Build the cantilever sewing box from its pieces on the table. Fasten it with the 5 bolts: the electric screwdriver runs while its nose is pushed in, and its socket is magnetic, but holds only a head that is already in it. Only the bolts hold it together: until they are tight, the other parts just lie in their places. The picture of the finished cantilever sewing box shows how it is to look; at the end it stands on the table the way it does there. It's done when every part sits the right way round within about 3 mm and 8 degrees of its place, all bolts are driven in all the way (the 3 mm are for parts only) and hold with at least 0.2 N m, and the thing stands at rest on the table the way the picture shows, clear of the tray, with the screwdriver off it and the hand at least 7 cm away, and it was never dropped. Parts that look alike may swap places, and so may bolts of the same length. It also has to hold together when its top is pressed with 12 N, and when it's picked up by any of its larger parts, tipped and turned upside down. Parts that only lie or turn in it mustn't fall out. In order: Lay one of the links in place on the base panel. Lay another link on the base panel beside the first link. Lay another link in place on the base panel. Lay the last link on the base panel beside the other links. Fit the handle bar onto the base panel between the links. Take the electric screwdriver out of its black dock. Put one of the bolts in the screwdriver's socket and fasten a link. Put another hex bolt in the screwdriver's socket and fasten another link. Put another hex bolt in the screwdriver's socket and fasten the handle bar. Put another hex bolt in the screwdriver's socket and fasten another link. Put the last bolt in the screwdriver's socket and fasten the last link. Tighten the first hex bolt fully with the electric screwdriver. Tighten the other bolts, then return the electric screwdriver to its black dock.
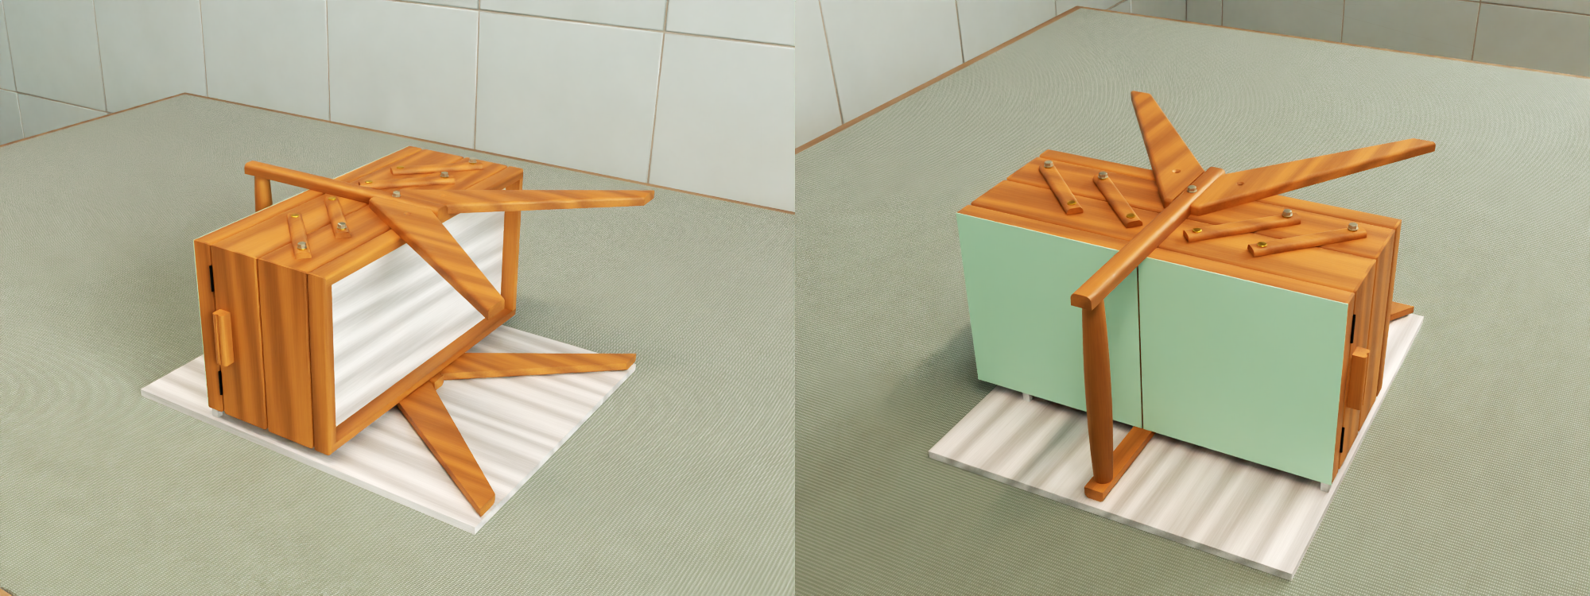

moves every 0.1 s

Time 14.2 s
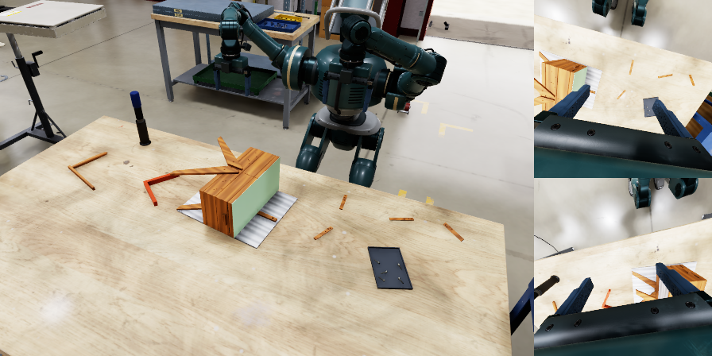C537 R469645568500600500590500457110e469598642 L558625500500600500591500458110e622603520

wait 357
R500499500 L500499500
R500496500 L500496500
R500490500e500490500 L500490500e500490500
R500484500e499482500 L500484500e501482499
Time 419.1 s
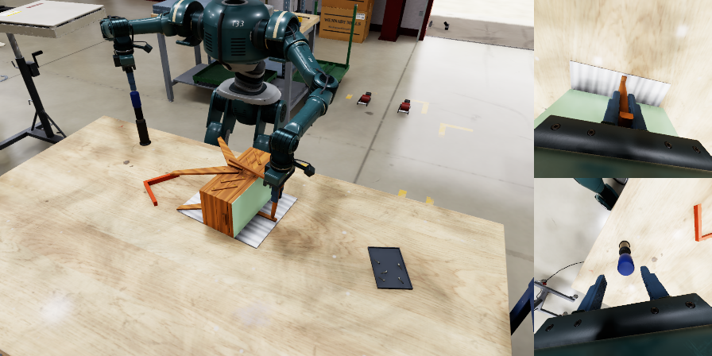C537 R371650590500600500538500407060e339615655 L509689470493600506448501415013e546626533

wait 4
L500501500
L501502499
L501503499
hold
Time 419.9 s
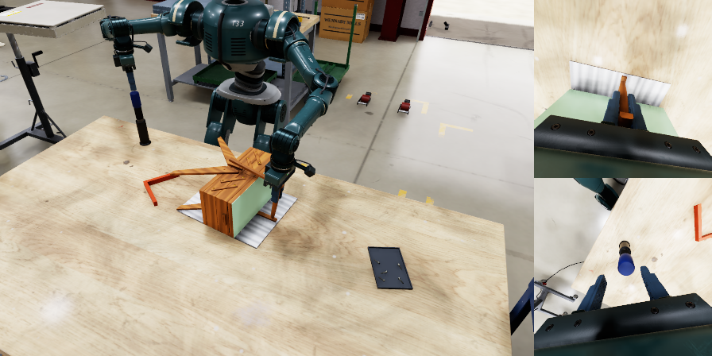C537 R371650590500600500538500407060e339615655 L509689469492600506448501415013e546626532

L502503499499500500500
hold
L502503499
L502502499
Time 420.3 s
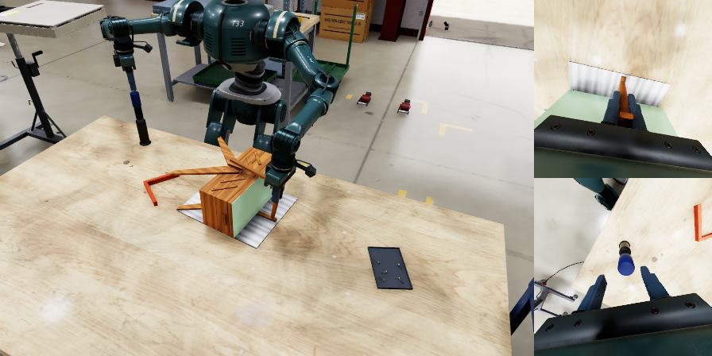C537 R371650590500600500538500407060e339615655 L509689469491599505448500415013e547626533

L503502499
L503502498
L504503498
hold
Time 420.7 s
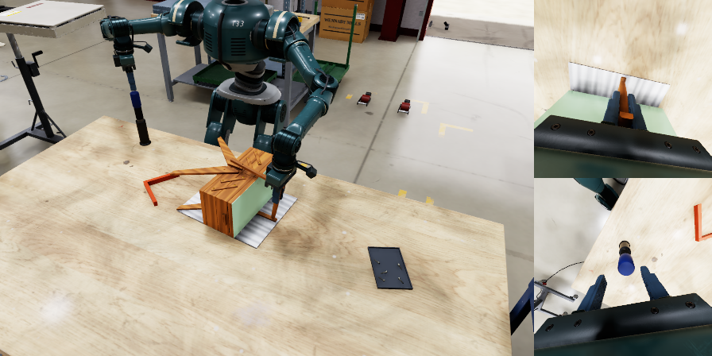C537 R371650590500600500538500407060e339615655 L509689469491599506447500415013e546626533

hold
L501502500499499497500
L500503501498499496500
L498503502498499496500
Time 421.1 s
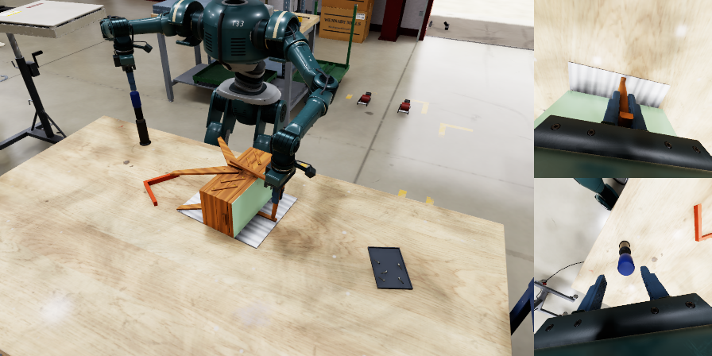C537 R371650590500600500538500407060e339615655 L509690469493600505448500415013e546626533

L498503502498499496500
L498504502498499496500
hold
L500503501
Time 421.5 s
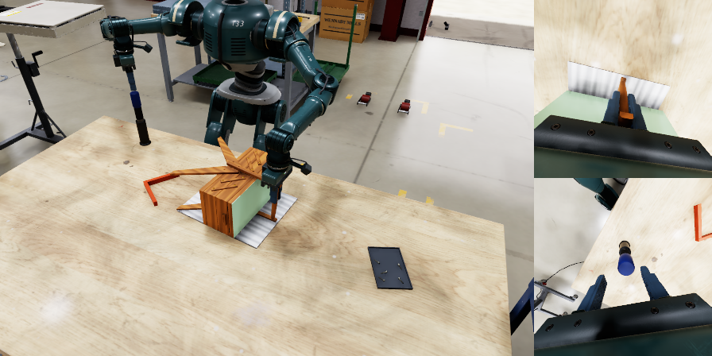C537 R371650590500600500538500407060e339615655 L508690470497600502449500414013e547626533

hold
hold
Le499505501
hold
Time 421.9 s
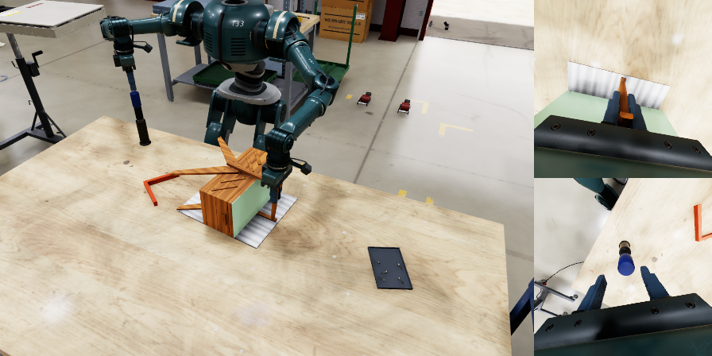C537 R371650590500600500538500407060e339615655 L508690470497600502449500414013e547627533

L500502501500500499500
L499502501499500498500
L499503501499500498500
L499503501499500498500
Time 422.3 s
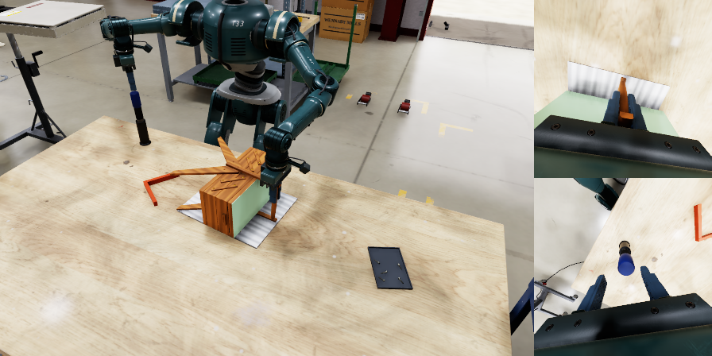C537 R371650590500600500538500407060e339615655 L508690470499600500449500414013e547627533

L499503501499500498500
hold
L499503501
L499502501499501497500
L499503501499502497500
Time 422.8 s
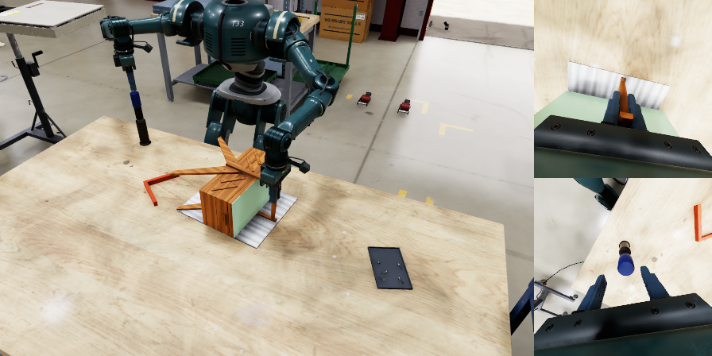C537 R371650590500600500538500407060e339615655 L507690470500600500449500414013e547627533

L499503501
L499503501499502498500
hold
L499503501499503498500
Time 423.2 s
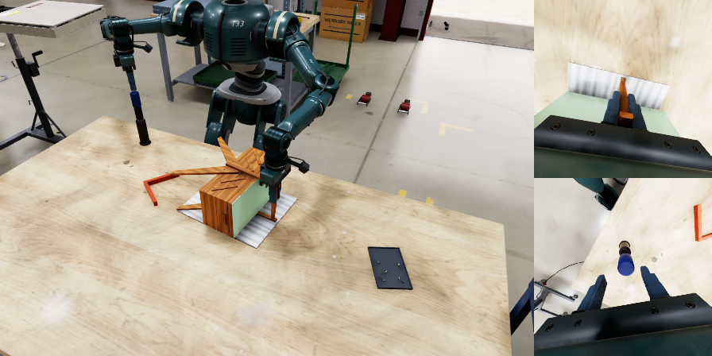C537 R371650590500600500538500407060e339615655 L507690470500600500448500415013e547627533

hold
hold
L499503501499503498500
hold
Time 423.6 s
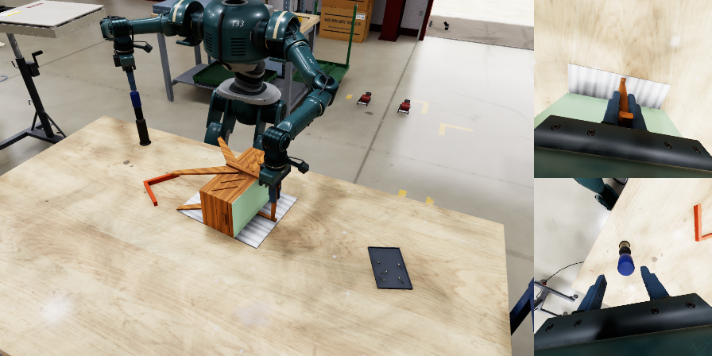C537 R371650590500600500538500407060e339615655 L507690470501600500446500416013e547627533

L498503501499501498500
L499502501500500499500
L500502501500499500500
L500503501500498500500
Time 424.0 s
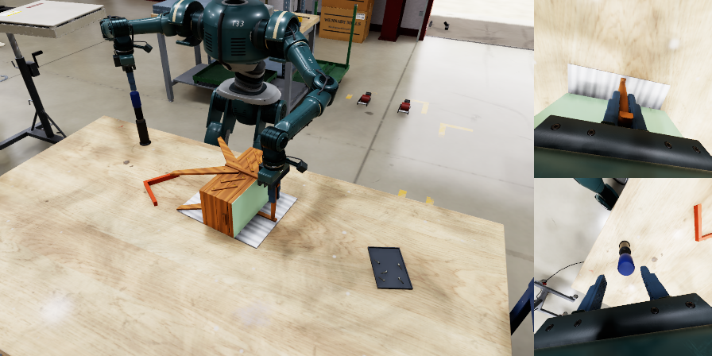C537 R371650590500600500538500407060e339615655 L507690470503600499447500415013e546627533

hold
hold
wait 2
Le499505501
hold
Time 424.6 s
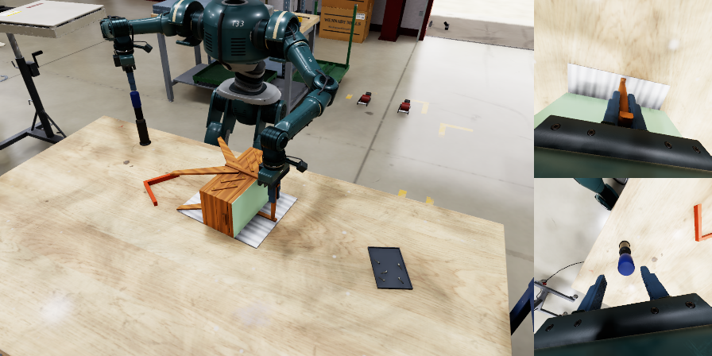C537 R371650590500600500538500407060e339616655 L507690470503600498447500415013e546628533

hold
L499503501
L499504501500499499500
hold
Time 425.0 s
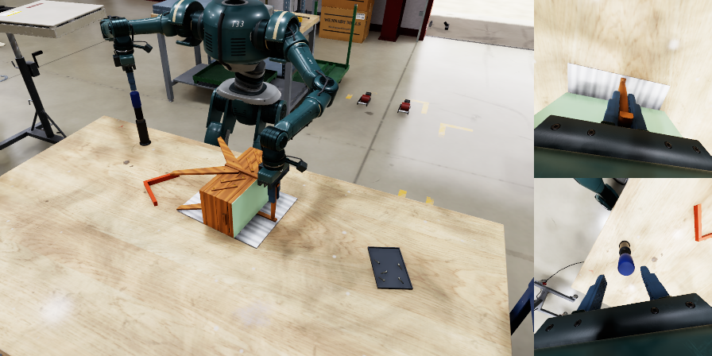C537 R371650590500600500538500407060e339616654 L507690470503600498448500415013e546628533

hold
L499504501
L499504501500499499500
hold
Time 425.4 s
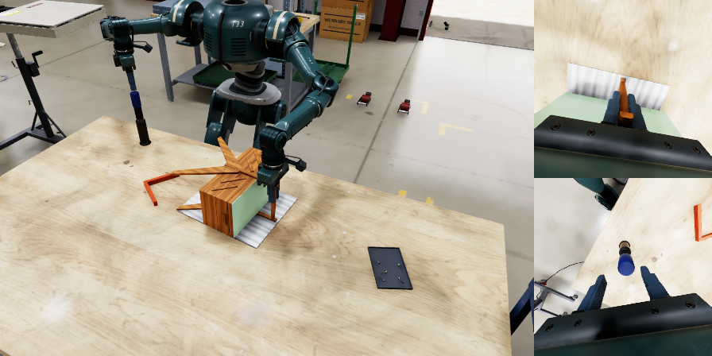C537 R371650590500600500538500407060e339616654 L507690471504600497448500415013e546628533

hold
hold
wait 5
L499504501501499500517
hold
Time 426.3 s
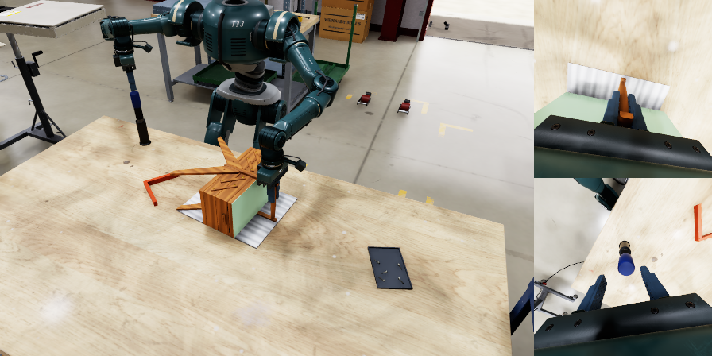C537 R371650590500600500538500407060e339616654 L507691471504600498448500414018e546628533

hold
hold
L500499500500500500500
hold
L500496500
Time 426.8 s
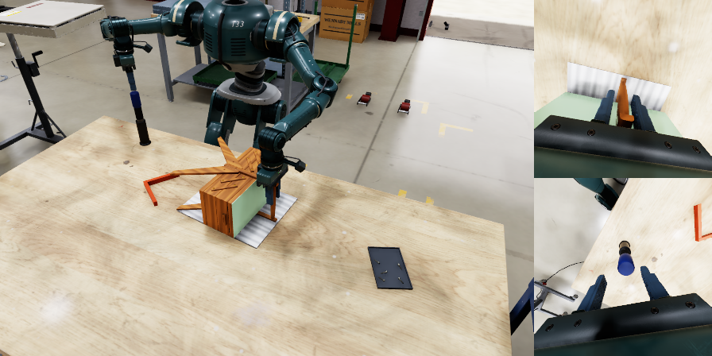C537 R371650590500600500538500407060e339616654 L507691471504600498449501414030e546629533

L500489500
L501480499
L501471499
L500466500
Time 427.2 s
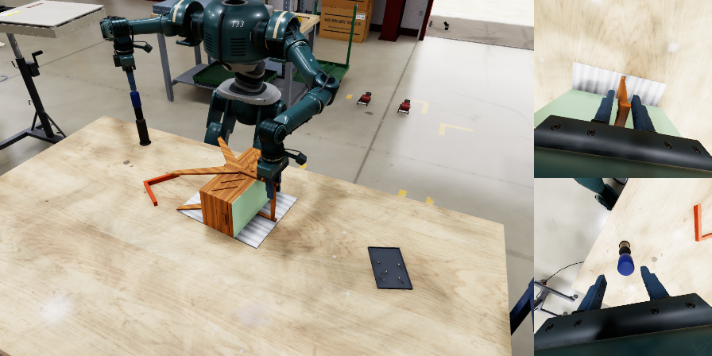C537 R371650590500600500538500407060e339616654 L507683471504600498449501414030e547625533

L500464499
L500470499
L500479500
L500488500
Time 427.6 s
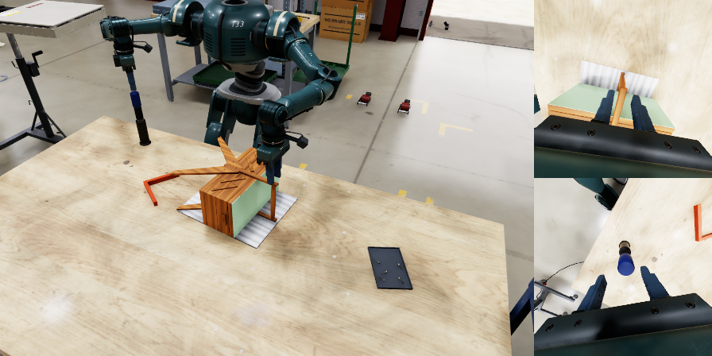C537 R371650590500600500538500407060e339616654 L507670470504600498449501414030e548621532

L500494500
L500499500
hold
hold
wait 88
